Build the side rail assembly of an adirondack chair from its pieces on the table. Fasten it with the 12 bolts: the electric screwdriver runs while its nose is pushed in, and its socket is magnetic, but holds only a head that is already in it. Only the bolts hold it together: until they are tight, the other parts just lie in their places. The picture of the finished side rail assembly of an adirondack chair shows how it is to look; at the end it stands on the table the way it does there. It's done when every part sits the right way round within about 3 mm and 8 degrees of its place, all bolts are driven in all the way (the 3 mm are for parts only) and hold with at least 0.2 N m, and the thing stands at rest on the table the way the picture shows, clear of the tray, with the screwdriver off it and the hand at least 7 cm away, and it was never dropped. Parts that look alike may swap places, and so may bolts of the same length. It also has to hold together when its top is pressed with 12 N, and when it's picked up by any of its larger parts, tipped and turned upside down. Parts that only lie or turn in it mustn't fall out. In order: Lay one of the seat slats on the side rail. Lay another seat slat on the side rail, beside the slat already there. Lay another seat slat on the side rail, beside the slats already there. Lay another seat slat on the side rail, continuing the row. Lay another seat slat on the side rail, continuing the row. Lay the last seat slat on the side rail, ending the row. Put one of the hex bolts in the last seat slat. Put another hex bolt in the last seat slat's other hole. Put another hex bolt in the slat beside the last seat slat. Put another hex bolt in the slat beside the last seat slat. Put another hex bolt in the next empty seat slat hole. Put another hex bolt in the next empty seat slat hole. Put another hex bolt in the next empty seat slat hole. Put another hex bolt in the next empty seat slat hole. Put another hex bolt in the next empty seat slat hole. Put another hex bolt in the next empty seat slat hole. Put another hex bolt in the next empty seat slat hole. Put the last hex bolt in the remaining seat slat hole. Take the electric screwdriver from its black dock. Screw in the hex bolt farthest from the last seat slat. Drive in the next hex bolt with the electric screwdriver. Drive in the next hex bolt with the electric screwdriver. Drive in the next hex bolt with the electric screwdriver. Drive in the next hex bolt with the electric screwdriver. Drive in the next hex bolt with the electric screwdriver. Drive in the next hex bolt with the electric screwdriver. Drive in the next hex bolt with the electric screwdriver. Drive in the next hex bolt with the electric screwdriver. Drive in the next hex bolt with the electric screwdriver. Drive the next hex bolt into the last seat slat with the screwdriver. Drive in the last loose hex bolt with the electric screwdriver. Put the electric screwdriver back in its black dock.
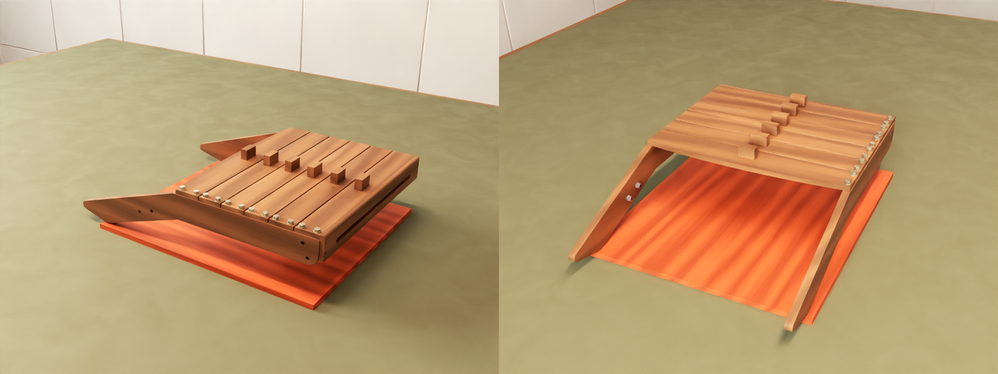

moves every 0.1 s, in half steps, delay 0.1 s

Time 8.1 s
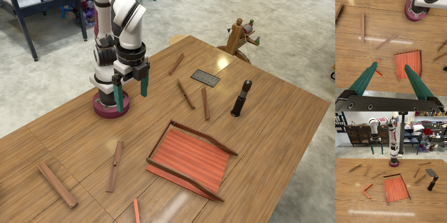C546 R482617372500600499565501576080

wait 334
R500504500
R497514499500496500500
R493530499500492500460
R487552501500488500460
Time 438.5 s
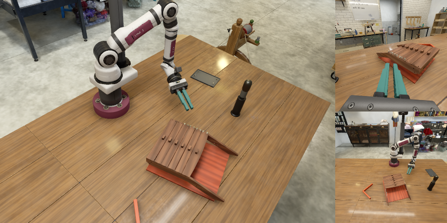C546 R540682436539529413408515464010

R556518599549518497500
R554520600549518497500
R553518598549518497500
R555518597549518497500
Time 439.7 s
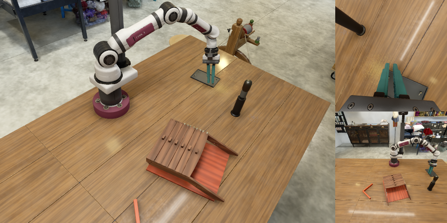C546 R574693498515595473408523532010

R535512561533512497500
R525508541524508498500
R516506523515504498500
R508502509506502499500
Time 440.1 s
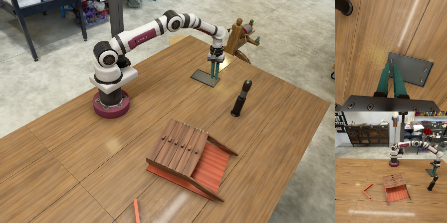C546 R580695510514599492411516543010

hold
hold
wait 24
R499502498
R497506495
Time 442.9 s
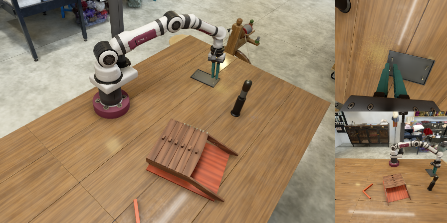C546 R581695510515599493412516544010

R497512490500502500500
R493522483500504500500
R493528479500504500500
R495526482
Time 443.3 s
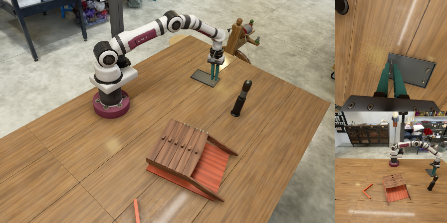C546 R580698508515599493412516545010

R497522490500502500500
R498516497
R500510500
R500504500
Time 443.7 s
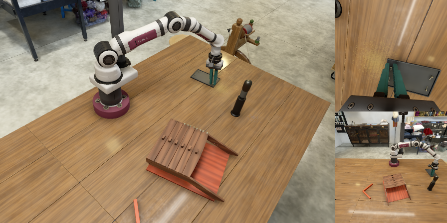C546 R579703506514599493413516547010

R500502500500500500490
hold
hold
hold
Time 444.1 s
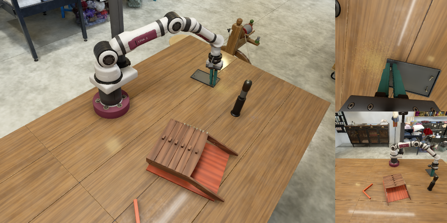C546 R579703506514599493413516547006

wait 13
R499500498
R499494498
R495486491496496498500
R487478477488492495500
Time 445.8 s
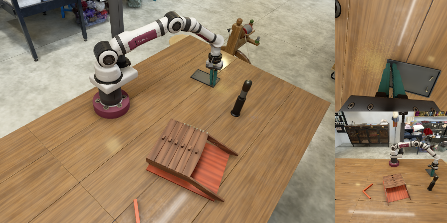C546 R579703506514599493413516547006

R478472457480486493500
R465468435470480492500
R458468418461476492500
R452472408454474492500
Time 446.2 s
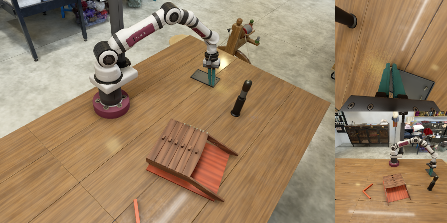C546 R575698499520597484411525537006

R448474405452474493500
R447472403449474495500
R449470402447474496500
R448470401446476498500
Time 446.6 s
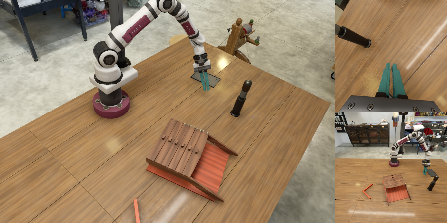C546 R563691477533584457408539505006

R448470401445480501500
R449470402445482501500
R450470404445482501500
R450470404445486504500
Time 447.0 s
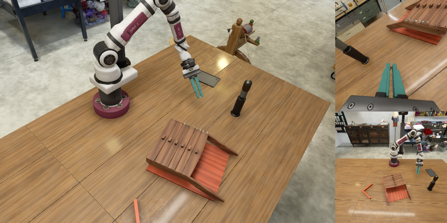C546 R552685457543564436410535475006

R450470404443488505500
R452472408444490507500
R457478416448494506500
R465486430457496506500
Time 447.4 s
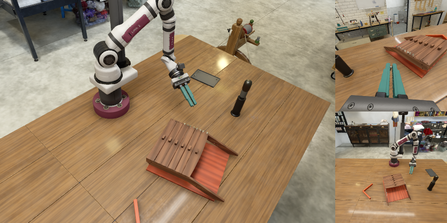C546 R542680437549537421413517454006

R473494449470498503500
R484500472482498501500
R493504488491500500500
hold
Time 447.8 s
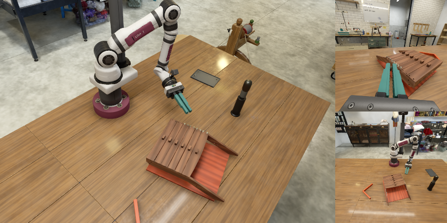C546 R536678426550519416414504449006

hold
R500500500
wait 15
R499500498
R497500495
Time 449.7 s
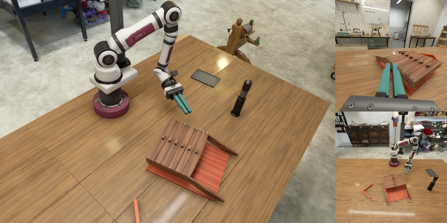C546 R536679425550518415414503450006

R494500490
R487500482
R481500474
R480502472498500501500
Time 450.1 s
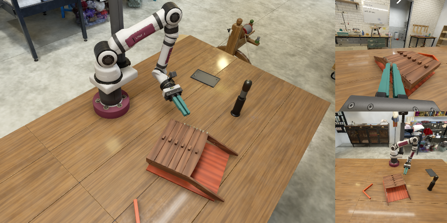C546 R534679423550518415414503450006

R479504471
R483504478
R489506485
R496508493
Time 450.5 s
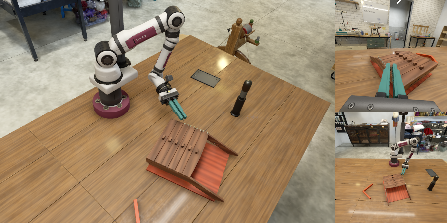C546 R530680417550518415414502449006

R498508497
R500508500
R500506500
R500506500
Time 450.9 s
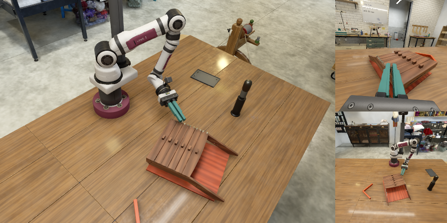C546 R529681416550518415414502450006

R500506500
hold
R500502500
hold
hold
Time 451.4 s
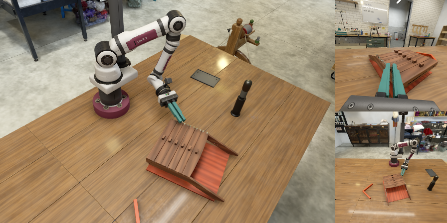C546 R529682416550518415414502450006

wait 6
R501502502
hold
R500504500
R500504500
R500504500
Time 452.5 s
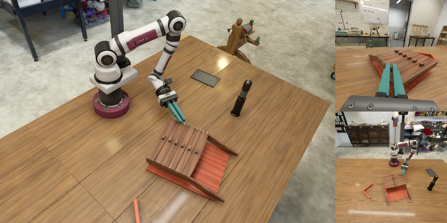C546 R529683416550518415414502450006

R500504500
R500504500
hold
hold
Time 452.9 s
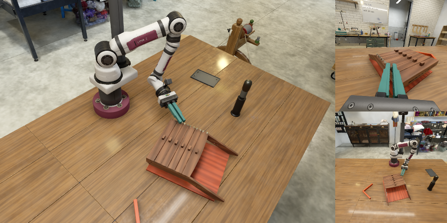C546 R529684416550518415414502450006

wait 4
R500502500501500502514
R500502500501500502504
hold
hold
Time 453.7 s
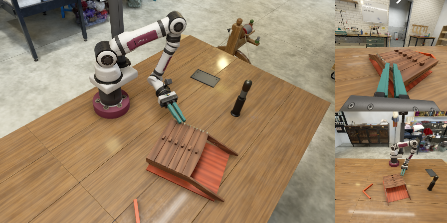C546 R529684416550518415414502450010

hold
hold
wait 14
R498498501
R498496504
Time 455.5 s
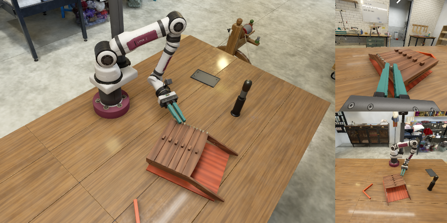C546 R529684416550518415414502450010

R497494511502500499500
R495488524506500499500
R498486538512502498500
R506488554521506497500
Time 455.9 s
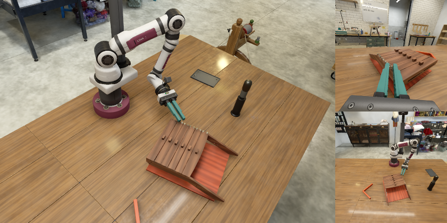C546 R529682419550520416414503450010

R513496571531508498500
R522506587542512497500
R526514595548514496500
R528516602549516497500
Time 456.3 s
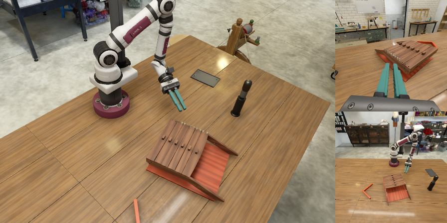C546 R531681433546537419411515457010

R528516602550518499500
R530516602551520501500
R533516603549520502500
R533516603549522502500
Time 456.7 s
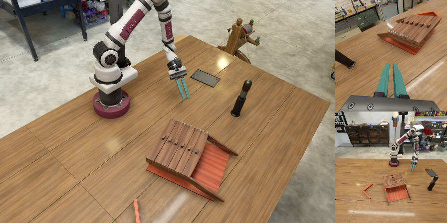C546 R537684455536563431407528477010

R532516601548524503500
R534518600546526504500
R532518601545528507500
R530516602546530508500
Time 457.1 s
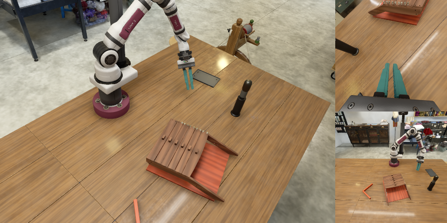C546 R544688476523584450405530505010

R530516602544530509500
R531516604544530512500
R530516602542530513500
R532518601541532516500
